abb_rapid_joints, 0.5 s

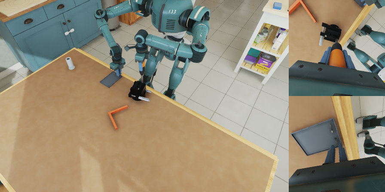R joints 77 39 -104 101 -105 70 160, 426 -162 38, 0 0 -100, -100 6 0, 13. L joints 90 27 -83 100 -89 97 4, 442 73 247, 0 1 -100, -94 -35 0, 36. Torso joints 401. Base. Camera 1122 616 1019, -50 -39 -77, -61 79 0
T_ROB_R: MoveAbsJ [76.6,39.2,-104.4,101.1,-105.4,70.1,159.6], vmax, fine, tool0;
T_ROB_R: g_MoveTo 12.7;
T_ROB_L: MoveAbsJ [90.0,26.8,-83.2,99.7,-89.0,97.1,3.5], vmax, fine, tool0;
T_ROB_L: g_MoveTo 35.5;
Set_torso [401.4];
Set_base [0.0,0.0,0.0];

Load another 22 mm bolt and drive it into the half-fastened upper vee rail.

T_ROB_R: MoveAbsJ [76.6,39.1,-104.4,101.0,-105.3,70.1,159.5], vmax, fine, tool0;
T_ROB_L: MoveAbsJ [89.5,27.0,-83.5,99.8,-89.4,96.5,3.4], vmax, fine, tool0;
T_ROB_L: g_MoveTo 25.7;
Set_base [0.0,-0.1,0.0];
